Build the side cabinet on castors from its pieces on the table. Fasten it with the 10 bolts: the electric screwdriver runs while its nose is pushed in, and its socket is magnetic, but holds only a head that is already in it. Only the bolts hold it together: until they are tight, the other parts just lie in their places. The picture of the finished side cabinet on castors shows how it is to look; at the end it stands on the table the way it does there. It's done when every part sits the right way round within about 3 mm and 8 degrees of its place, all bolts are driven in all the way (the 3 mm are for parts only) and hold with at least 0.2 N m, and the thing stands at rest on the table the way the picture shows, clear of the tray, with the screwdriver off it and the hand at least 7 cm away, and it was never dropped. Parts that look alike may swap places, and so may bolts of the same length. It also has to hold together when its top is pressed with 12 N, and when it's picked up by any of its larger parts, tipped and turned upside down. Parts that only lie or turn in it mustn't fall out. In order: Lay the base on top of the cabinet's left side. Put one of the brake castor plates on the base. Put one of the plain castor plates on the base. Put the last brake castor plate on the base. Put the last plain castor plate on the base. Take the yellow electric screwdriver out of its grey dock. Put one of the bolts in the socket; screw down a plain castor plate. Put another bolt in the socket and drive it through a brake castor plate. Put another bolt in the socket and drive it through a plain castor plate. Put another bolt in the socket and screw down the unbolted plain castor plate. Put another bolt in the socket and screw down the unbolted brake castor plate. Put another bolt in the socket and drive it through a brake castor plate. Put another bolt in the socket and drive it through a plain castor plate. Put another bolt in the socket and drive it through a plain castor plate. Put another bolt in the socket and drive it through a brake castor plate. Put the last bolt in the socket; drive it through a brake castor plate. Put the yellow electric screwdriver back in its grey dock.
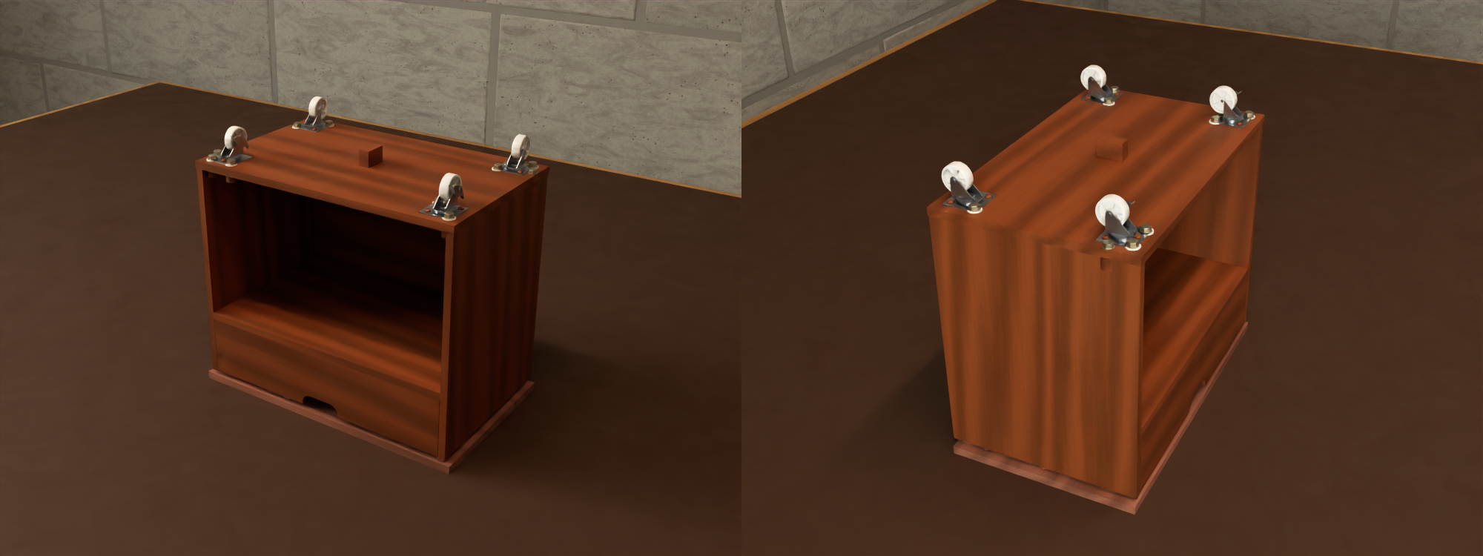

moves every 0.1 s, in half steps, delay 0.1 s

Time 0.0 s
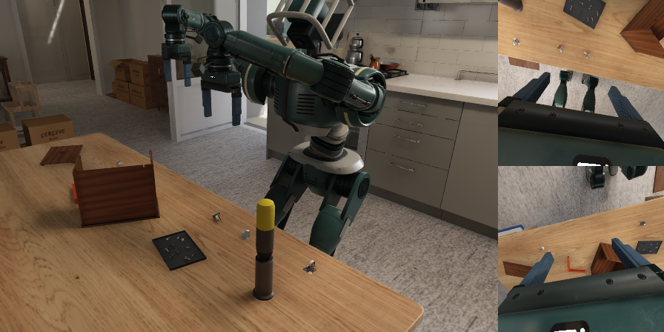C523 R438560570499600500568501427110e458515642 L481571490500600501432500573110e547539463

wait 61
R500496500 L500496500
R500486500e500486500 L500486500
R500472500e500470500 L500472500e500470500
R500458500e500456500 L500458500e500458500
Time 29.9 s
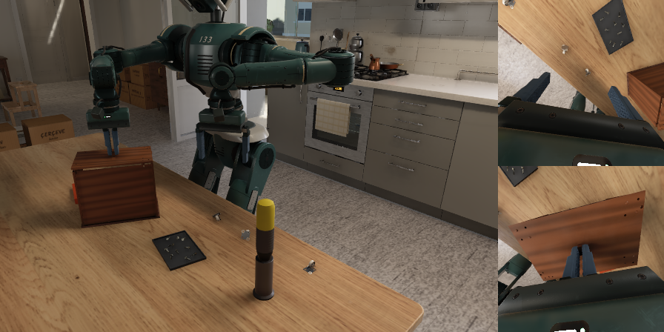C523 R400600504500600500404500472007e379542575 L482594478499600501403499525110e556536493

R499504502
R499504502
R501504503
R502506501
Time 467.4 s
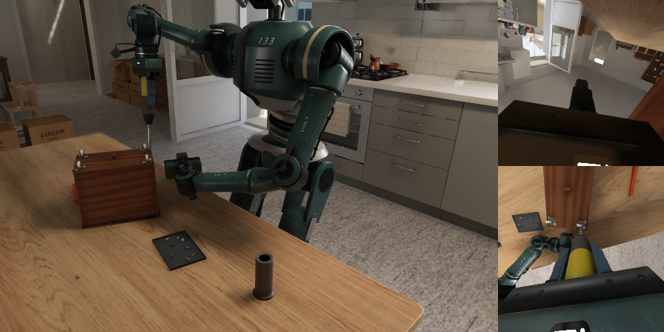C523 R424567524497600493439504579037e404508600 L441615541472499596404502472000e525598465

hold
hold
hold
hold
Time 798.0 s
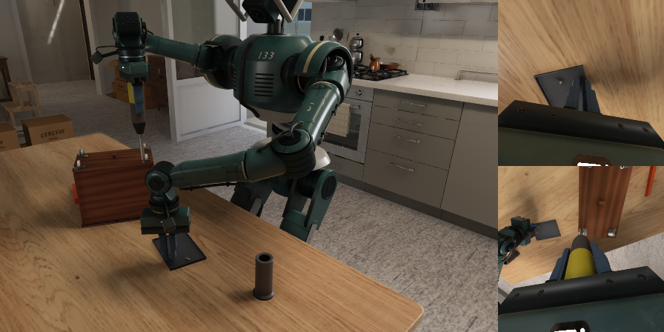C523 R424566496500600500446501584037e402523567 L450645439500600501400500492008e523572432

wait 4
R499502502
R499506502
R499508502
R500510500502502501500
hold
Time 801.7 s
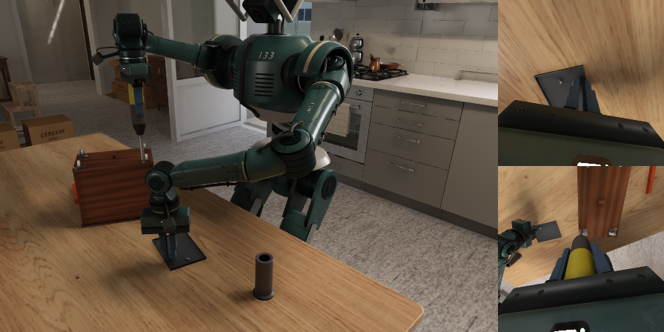C523 R424567496500600499450501586037e402523568 L450645439499600500400500492008e523572432

hold
hold
hold
hold
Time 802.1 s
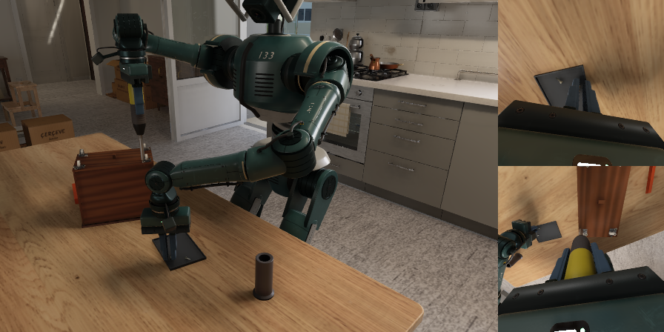C523 R424567496500600499450501587037e402523568 L450645439499600500400500492008e523572432

R500510500502502501500
hold
R499508502
hold
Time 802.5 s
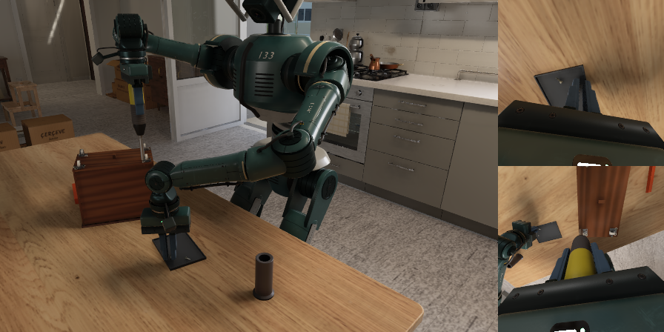C523 R424567496500600499451501587037e402523567 L450645439499600500400500492008e523572432

hold
hold
hold
R497508501502502501500
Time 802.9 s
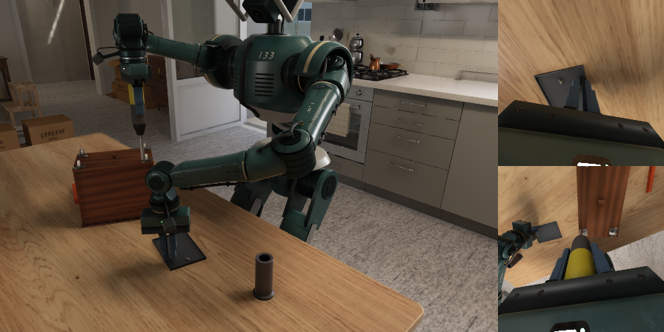C523 R424567496500600499451501587037e402523568 L450645439499600500400500492008e523572432

hold
hold
hold
hold
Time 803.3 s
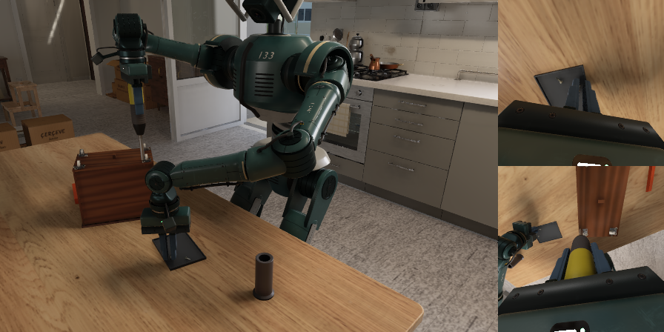C523 R424567496500600499451501587037e402523568 L450645439499600500400500492008e523572432

hold
hold
R499508502502502501500
hold
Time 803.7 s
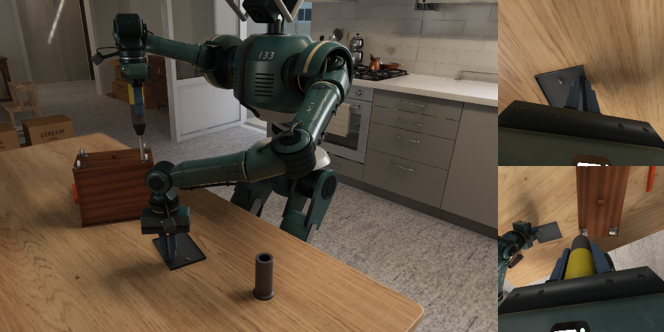C523 R424567496500600499451501587037e402523568 L450645439499600500400500492008e523572432

hold
hold
hold
Re489594471
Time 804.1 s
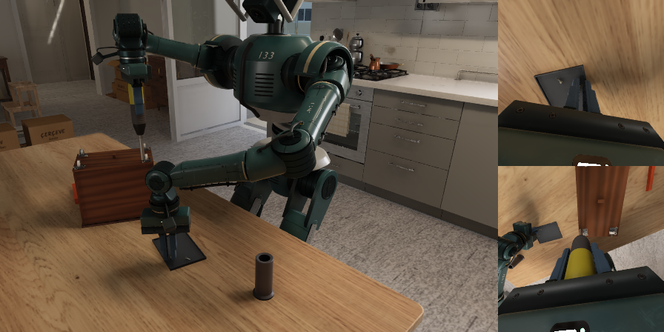C523 R424567496500600499452501588037e402523568 L450645439499600500400500492008e523572432

R499506502504498501500
R497504501503496499500e497534491
R497496501502492501500e501490503
R499494502501490503500
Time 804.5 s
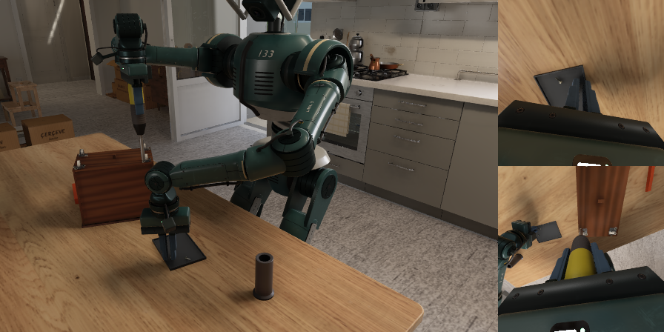C523 R424566496501600499451501587037e400534564 L450645439500600501400500492008e523571432

R498496499e501486503
R498496499502498501500
hold
hold
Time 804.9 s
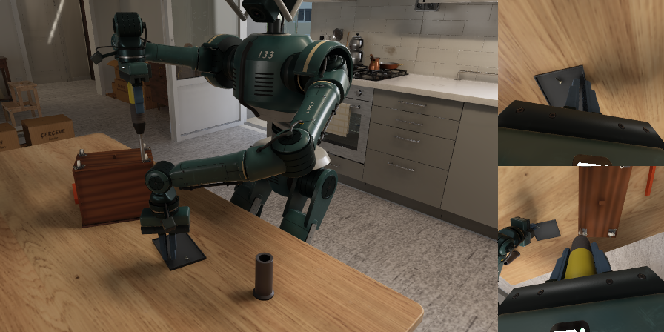C523 R424566496501600500447500585037e401531565 L450645439499600501400500492008e523572432

hold
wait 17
R499498502e499492504
R497500501
R499502502e500486506
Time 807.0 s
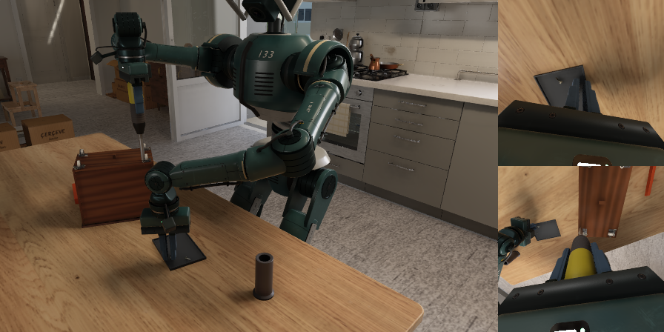C523 R424566496501600500447501585037e401531565 L450645439500600501400500492008e523571432

R500498500500500500500e500500500 L500500500
hold
hold
hold
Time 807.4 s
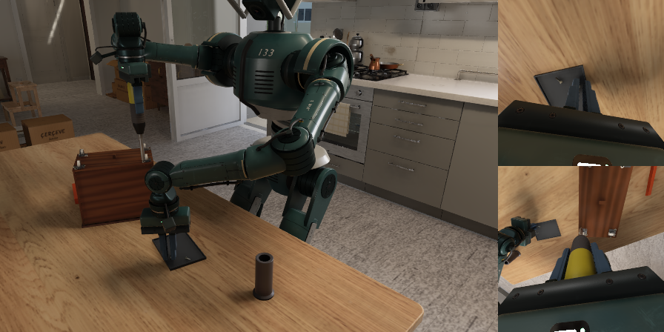C523 R424566496501600500447501585037e400530565 L450645439500600501400500492008e523571432

R499498502501500503500
hold
R500498500
hold
R497498501
R496498501e501490504
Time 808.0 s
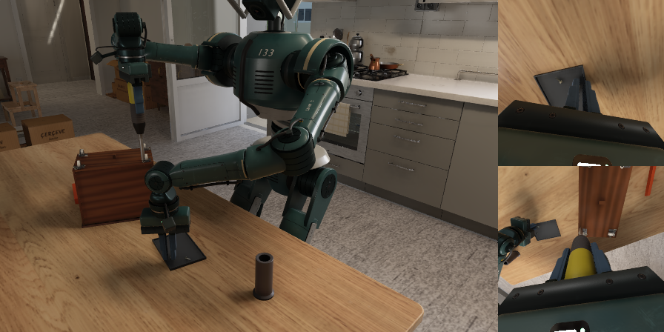C523 R424566496501600500447501585037e401530565 L450645439500600501400500492008e523571432

hold
R500498500e501484503
hold
R499498502
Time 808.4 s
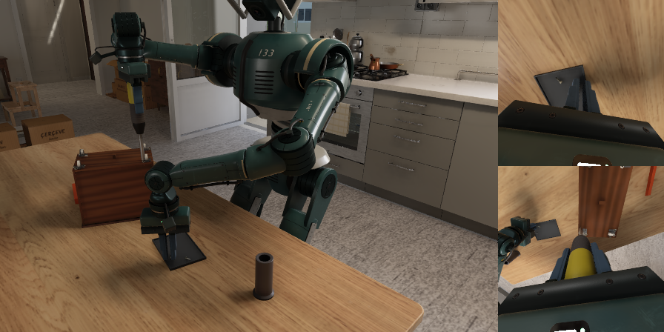C523 R423566496501600500447501585037e401529566 L450645439500600501400500492008e523571432

hold
R497500501
R498500499
hold
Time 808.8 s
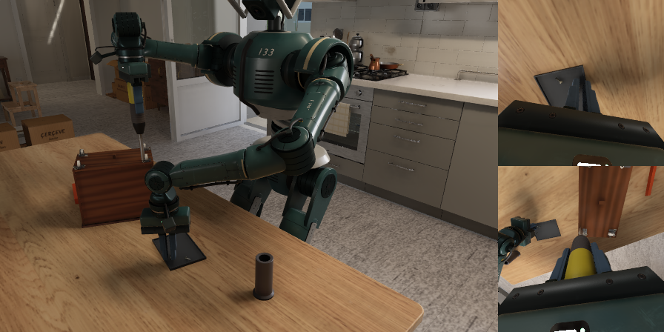C523 R423566496501600500447501585037e401528566 L450645439500600501400500492008e523571432

hold
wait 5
R496498501
hold
R498498499
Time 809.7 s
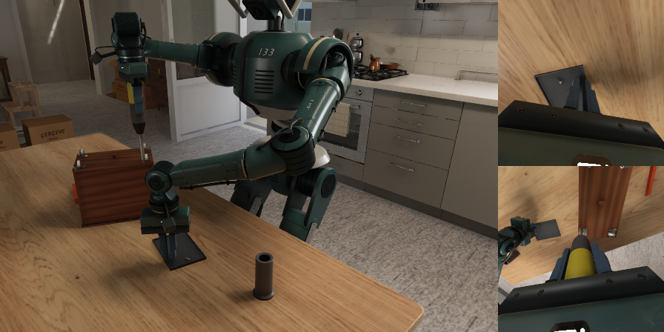C523 R423566496501600500447501584037e401528566 L450645439499600501400500492008e523571432

R500498500
R499498504
hold
hold
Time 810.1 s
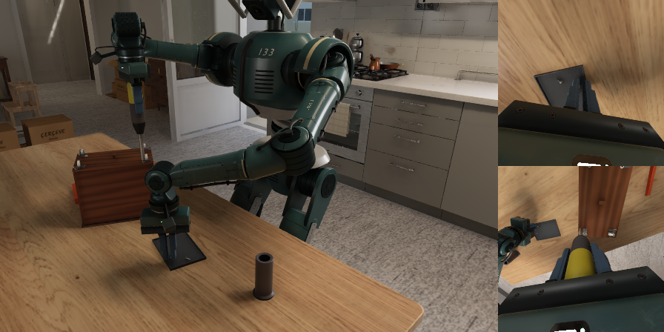C523 R423566496501600500447501585037e401528566 L450645439500600501400500492008e523571432

hold
R498498499
hold
hold
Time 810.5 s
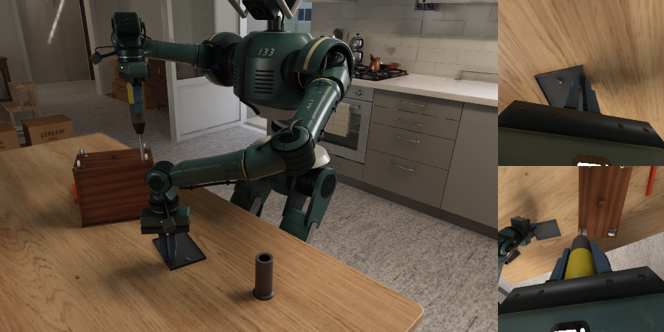C523 R423566496501600500447501585037e401528566 L450645439500600501400500492008e523571432

hold
hold
hold
R497504501
R497506501
R497510501
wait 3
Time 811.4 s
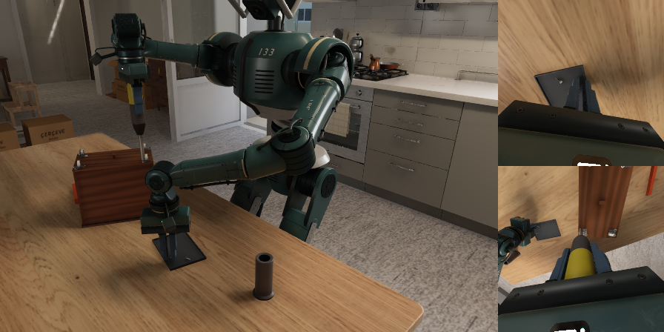C523 R423567496501600499447501585037e400529566 L450645439499600500400499492008e523571432

R497508501
R497508501501502504500
hold
hold
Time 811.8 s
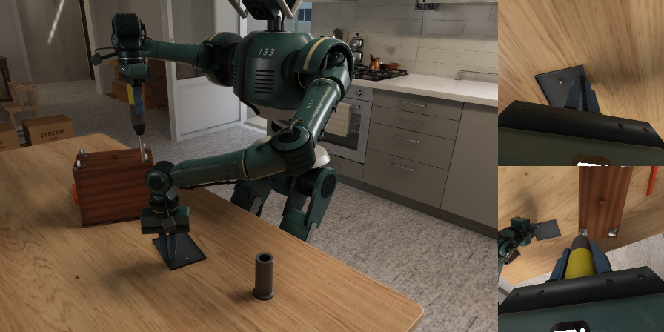C523 R423567496501600499447501585037e400529566 L450645439499600500400500492008e523571432

hold
R496508501
hold
hold
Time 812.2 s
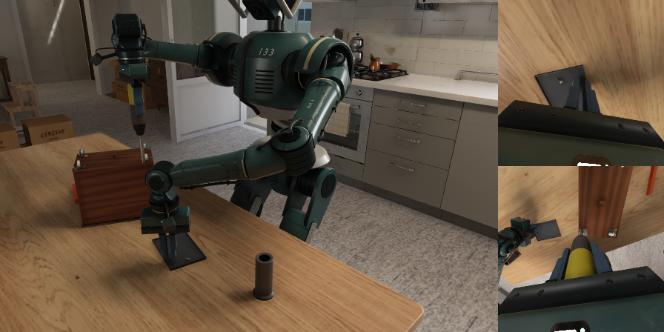C523 R424567496501600499447501585037e400529566 L450645439499600500400499492008e523571432

R496506501501502503500
hold
R497508501
hold
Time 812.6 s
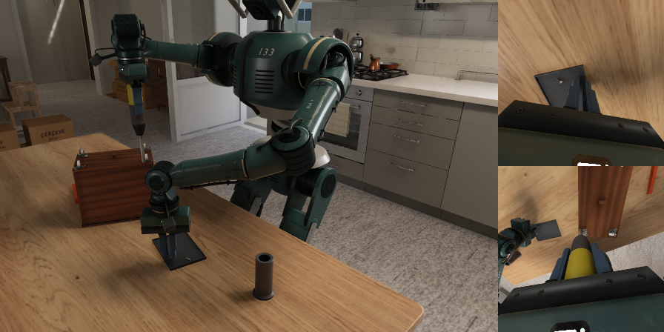C523 R423567496502600499448502585037e400529566 L450645439499600500400500492008e523571432

hold
R497506501503502505500
R497508501
hold
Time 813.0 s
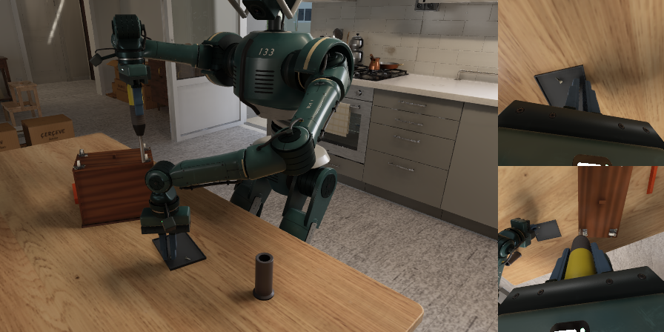C523 R423567496502600499448501586037e400529566 L450645439499600500400500492008e523571432

hold
hold
hold
hold
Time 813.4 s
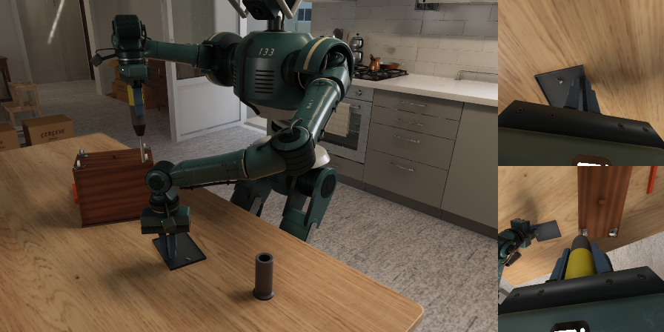C523 R424567496501600499449501586037e400529566 L450645439499600500400499492008e523571432

R496508501501502503500
hold
hold
hold
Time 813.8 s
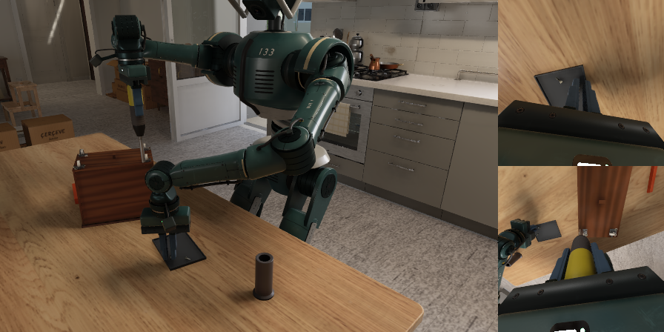C523 R423568496502600499449502586037e400529566 L450645439499600500400499492008e523571432

hold
hold
hold
hold
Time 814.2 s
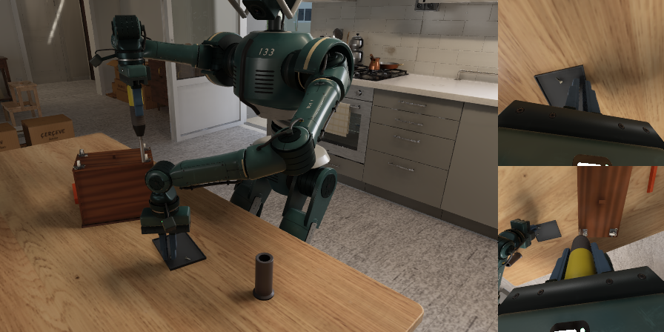C523 R423568496502600499449502586037e400529566 L450645439499600500400499492008e523571432

R496508501
R498498499500500500500
hold
hold
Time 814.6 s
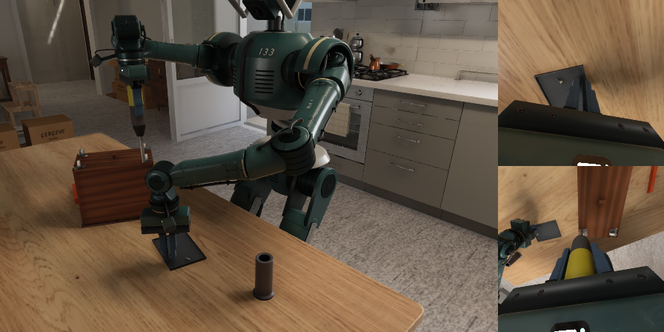C523 R423567496502600499449502586037e400529566 L450645439499600500400500492008e523571432

hold
R500502500
hold
hold
hold
